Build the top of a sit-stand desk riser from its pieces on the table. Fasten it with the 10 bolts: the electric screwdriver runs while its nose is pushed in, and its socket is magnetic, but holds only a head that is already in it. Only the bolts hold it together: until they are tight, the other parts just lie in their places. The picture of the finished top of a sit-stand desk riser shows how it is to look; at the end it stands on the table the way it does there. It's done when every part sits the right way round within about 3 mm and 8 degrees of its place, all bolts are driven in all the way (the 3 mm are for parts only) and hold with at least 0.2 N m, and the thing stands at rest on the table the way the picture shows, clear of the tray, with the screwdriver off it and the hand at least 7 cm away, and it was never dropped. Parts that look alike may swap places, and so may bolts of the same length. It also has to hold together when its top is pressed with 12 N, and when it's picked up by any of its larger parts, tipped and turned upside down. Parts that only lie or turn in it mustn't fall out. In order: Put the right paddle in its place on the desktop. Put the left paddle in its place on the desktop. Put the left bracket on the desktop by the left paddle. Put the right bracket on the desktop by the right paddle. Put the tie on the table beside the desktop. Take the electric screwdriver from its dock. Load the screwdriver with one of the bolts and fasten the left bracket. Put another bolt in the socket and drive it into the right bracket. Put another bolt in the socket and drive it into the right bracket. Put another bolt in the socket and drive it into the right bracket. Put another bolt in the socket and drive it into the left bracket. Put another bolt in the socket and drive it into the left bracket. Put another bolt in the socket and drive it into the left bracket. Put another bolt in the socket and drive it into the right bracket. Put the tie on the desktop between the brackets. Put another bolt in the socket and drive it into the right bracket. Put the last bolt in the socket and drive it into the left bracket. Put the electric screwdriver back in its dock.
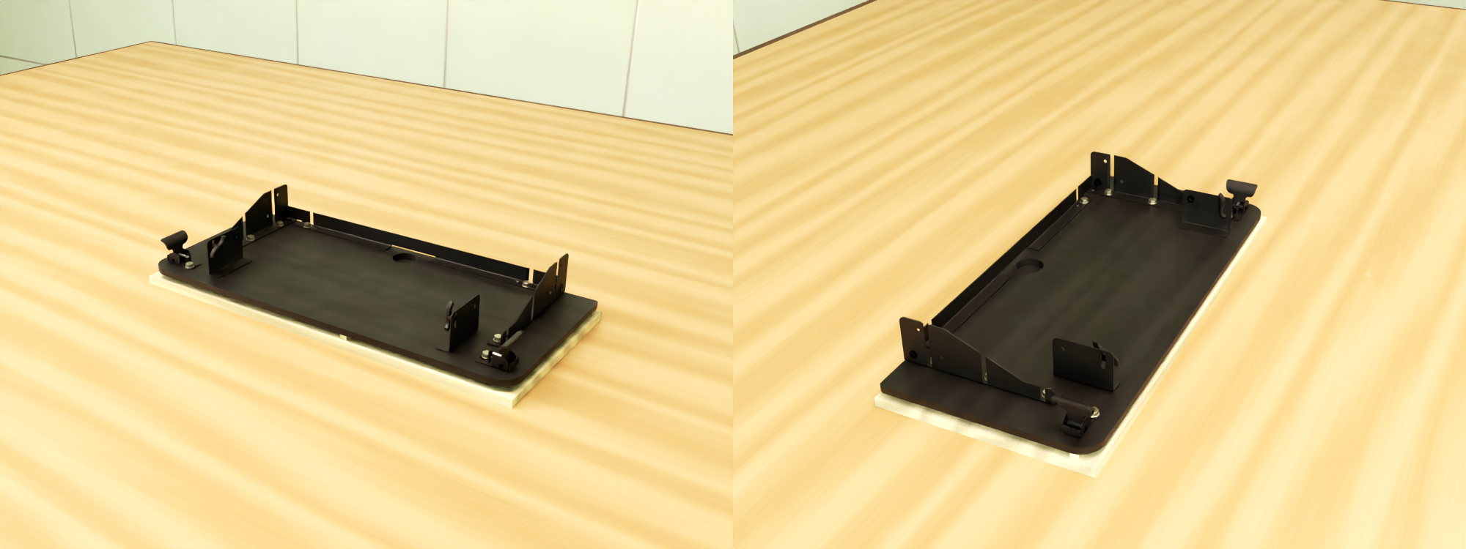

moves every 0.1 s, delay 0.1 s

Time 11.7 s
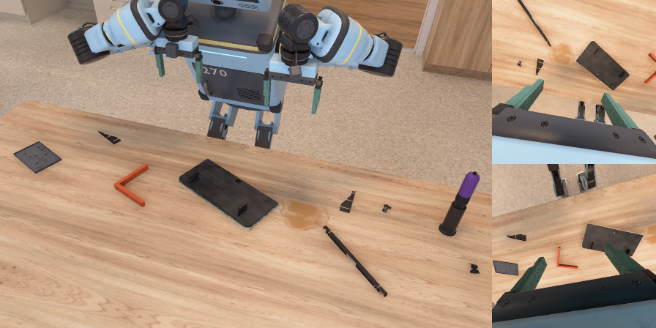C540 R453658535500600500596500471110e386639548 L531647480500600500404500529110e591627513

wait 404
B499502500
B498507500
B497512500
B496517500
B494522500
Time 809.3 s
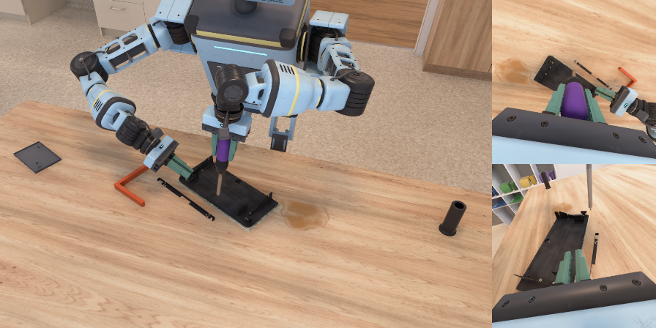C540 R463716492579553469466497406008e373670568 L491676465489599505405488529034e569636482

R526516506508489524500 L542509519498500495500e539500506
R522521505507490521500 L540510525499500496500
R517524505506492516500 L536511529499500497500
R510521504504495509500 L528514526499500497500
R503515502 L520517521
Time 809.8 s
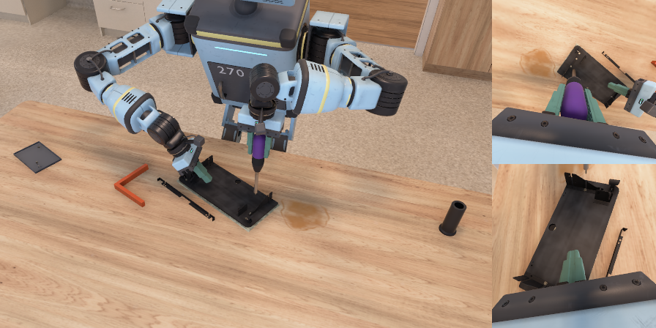C540 R476726495556583492485500401000e386660545 L513682477497600500405497530034e590638486

R500508501 L510517512500500499500
R500503500500500500500 L504515504
L501510500
L500506499
L499503499
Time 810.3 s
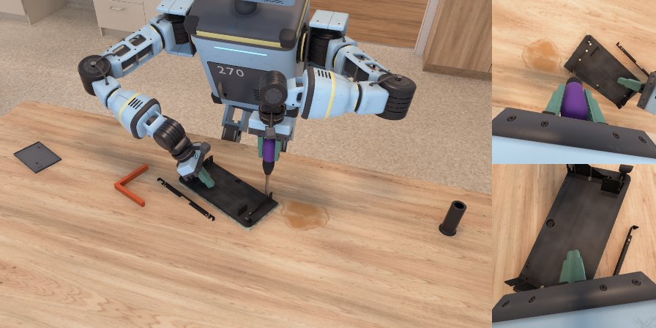C540 R477730495553584494487501401000e388661543 L519690482499600500405500530034e596642487

L499502500
hold
L500500500
hold
hold
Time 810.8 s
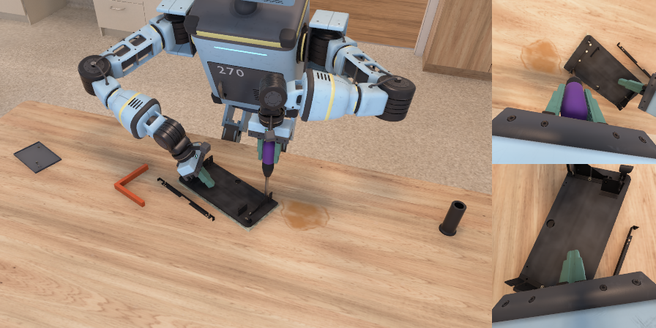C540 R477730495553584494487501401000e388661543 L519692482499600500405499530034e596643487

hold
hold
hold
hold
hold
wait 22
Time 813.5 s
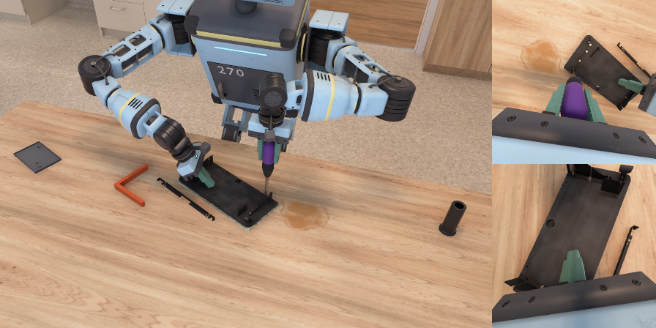C540 R477730495553584494487501401000e388661543 L519692482499600500405499530034e596643487

hold
hold
hold
hold
hold
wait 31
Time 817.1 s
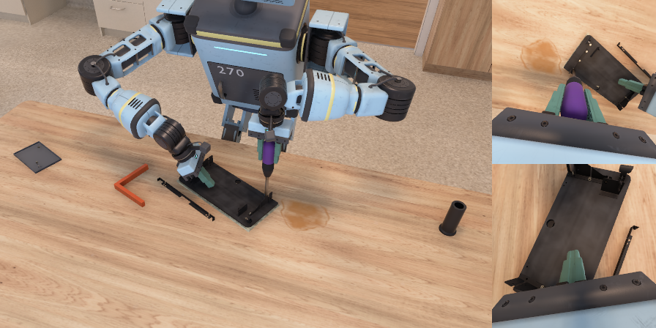C540 R477730495553584494487501401000e388661543 L519692482499600500405499530034e596643487

hold
hold
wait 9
L501500499
L502501499
L502501499
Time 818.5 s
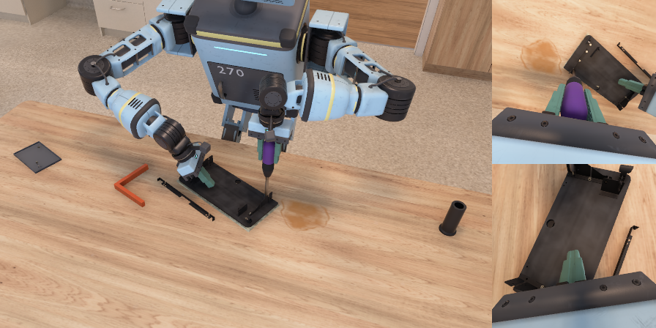C540 R477730495553584494487501401000e388661543 L519692482499600500405499530034e596643487

L501501499
hold
L500500500
hold
L500500500
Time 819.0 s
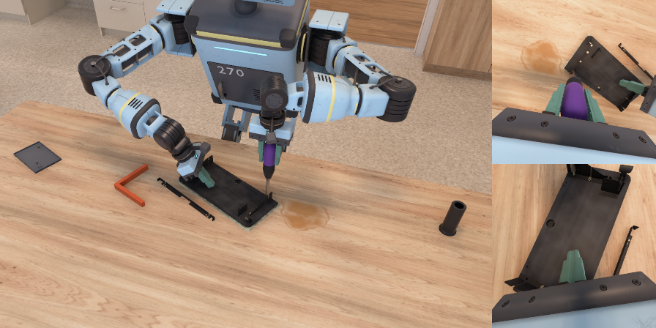C540 R477730495553584494487501401000e388661543 L520693481499600500405499530034e597644488

hold
L500500500
hold
L500500500
hold
L499500500
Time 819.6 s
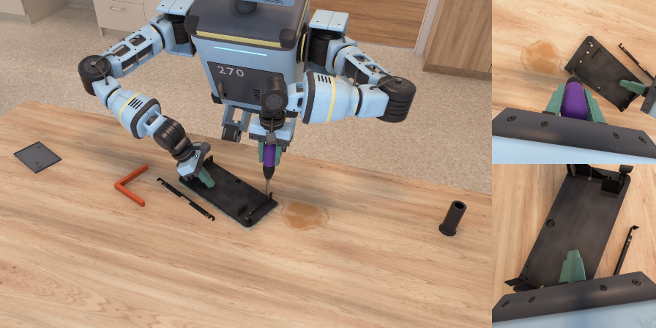C540 R477730495553584494487501401000e388661543 L520694481499600500405499530034e597644488

L499500500
L500500500
L501500500
hold
L500500501
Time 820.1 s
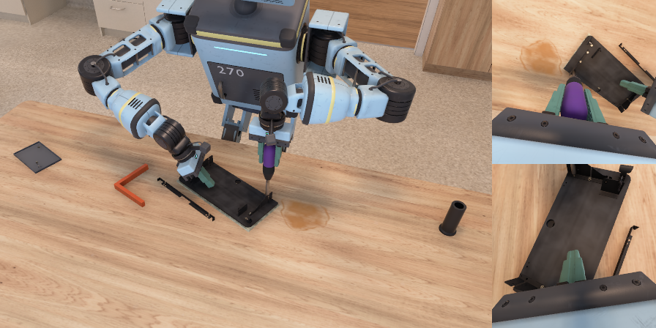C540 R477730495553584494487501401000e388661543 L520694481499600500405499530034e597644487

hold
L500500500
L500500500
L500500500
L500500500
L500501500
hold
L500499500
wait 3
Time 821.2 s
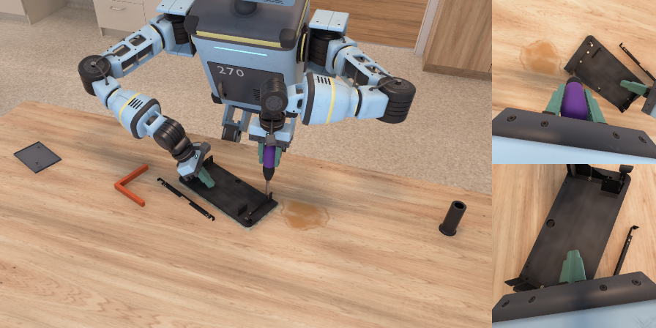C540 R477730495553584494487501401000e388661543 L520695481499600500405499530034e597645488

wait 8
R500501500 L500500500
R500502500 L500502500
R500502500 L500503500
R500502500 L500505500
R501502500
L500504500
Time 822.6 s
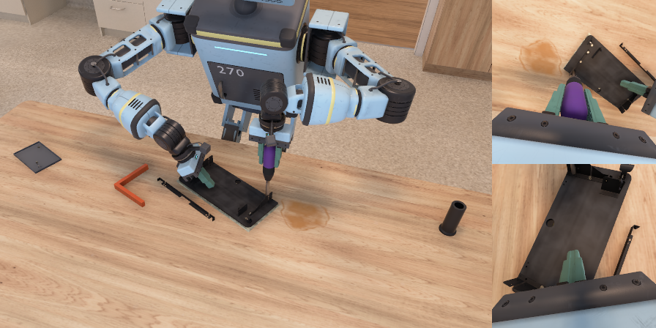C540 R477731495553584494487501401000e388662543 L520695482499600500405499530034e597645488

R500503500 L500504499
hold
R500504500 L500504500
hold
L500505500
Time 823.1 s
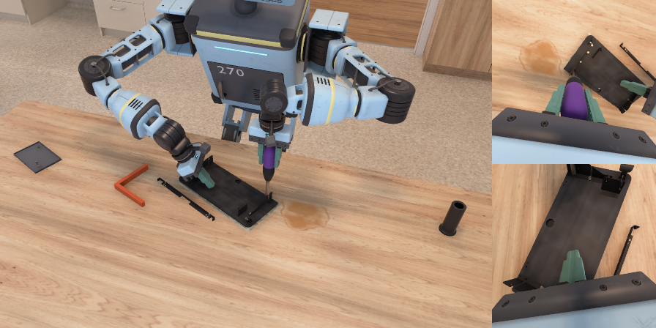C540 R477731495554584493487501401000e388662543 L520695482499600500405500530034e596645487

hold
hold
L501504500
hold
L500505500
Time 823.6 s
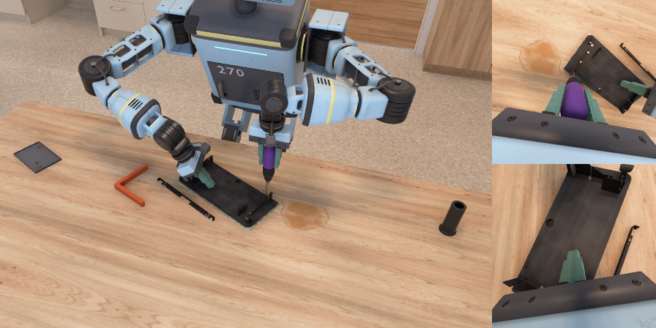C540 R477731495554584494487501401000e388662543 L520696482499600499405499530034e597645488

hold
hold
hold
L500504499
hold
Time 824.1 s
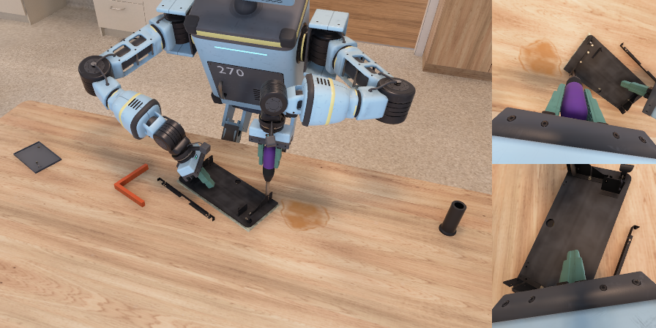C540 R477731495554584494487501401000e388662543 L520696482499600499404500530034e597645488

hold
hold
hold
hold
L500505500
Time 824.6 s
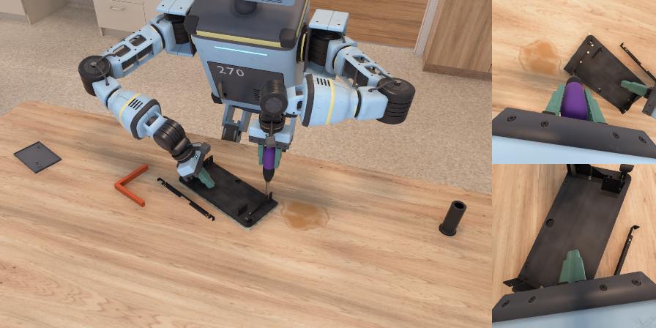C540 R477731495554584494487501401000e388662543 L520696482499600500405500530034e597645487

hold
hold
hold
hold
hold
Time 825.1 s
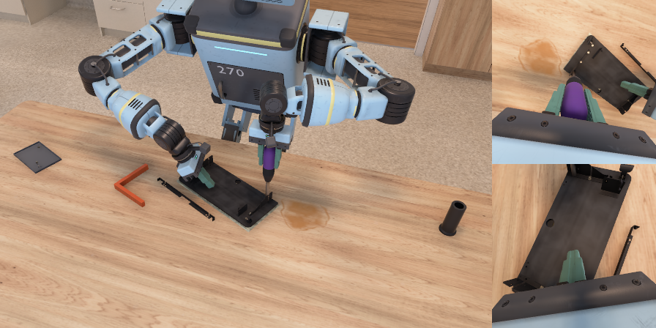C540 R477731495554584494487501401000e388662543 L520696482499600500404500529034e596646487

L500504500500500500500
hold
hold
hold
hold
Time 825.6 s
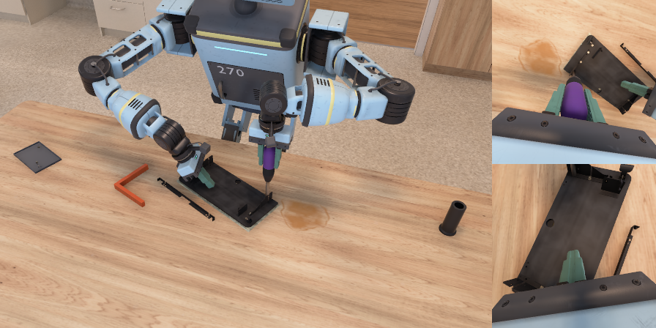C540 R477731495554584494487501401000e388662543 L520696482500600499404500529034e596645487

hold
hold
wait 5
L500501500
L500499500
L500499500
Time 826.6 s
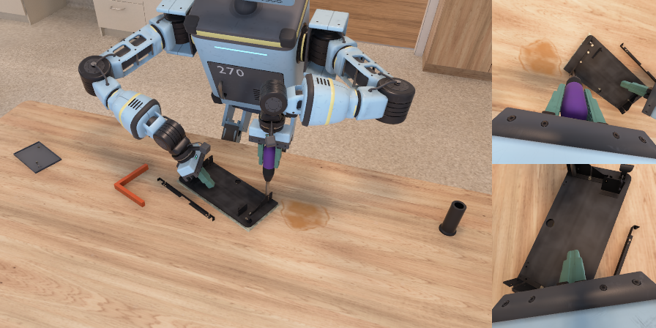C540 R477731495554584494487501401000e388662543 L520696482500600499404500529034e596645487

hold
hold
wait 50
L499498499
L499496500
L499492500
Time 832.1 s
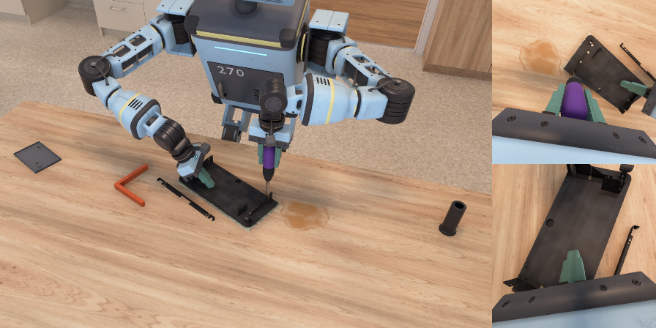C540 R477731495554584494487501401000e388662543 L520695482500600500404500529034e596645487

L499487501
L499483500
L499480500
L499481500
L499486500
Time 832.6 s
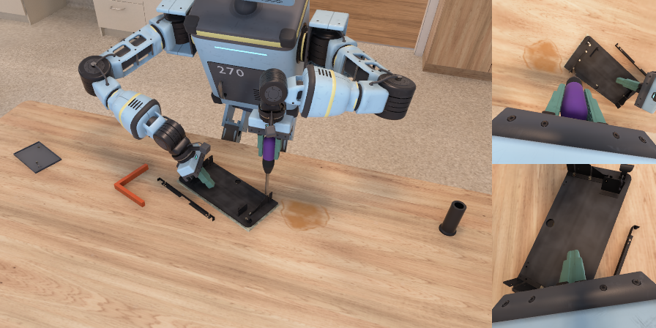C540 R477731495554584494487501401000e388662543 L519687482499600500404500529034e596642487

L500493500
R500503500 L497497500
R500499500 L488495500501500501500
R498491501 L477492500502500503500
R491480503501502501500 L466489499502500504500e475494493
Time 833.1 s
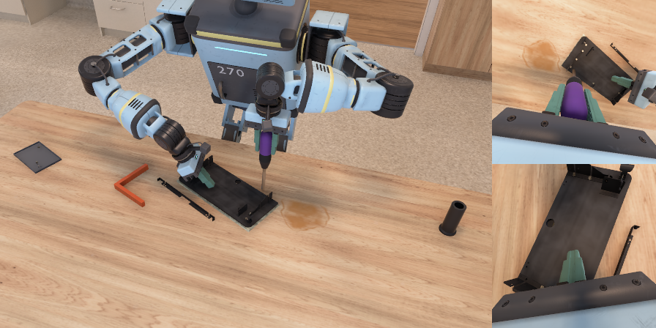C540 R477730496553584494487501401000e388662543 L515684482498600501404498529034e593640486

R482472506503505502500 L458489499502500505500
R472469509505508502500 L452491499503500506500
R464472512507510503500 L451494500503500507500
R460476513507511503500 L452493500503500507500
R458481515507512503500 L453493500503500507500
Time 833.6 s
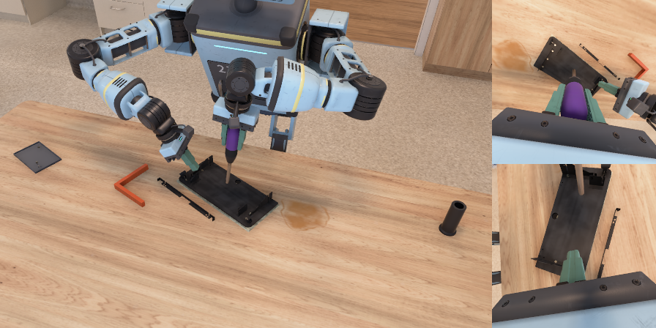C540 R463715500549587494473508404000e380652551 L491679481488599506405486529034e575639482

R455483516507512504500 L452494499503500506500e464498499
R454485517507512504514e481486533 L457496499502500506500
R454488516507512504506 L468498500501500504500
R454488514507513504504 L479497499501500504500
R453493516507513504500 L489502500
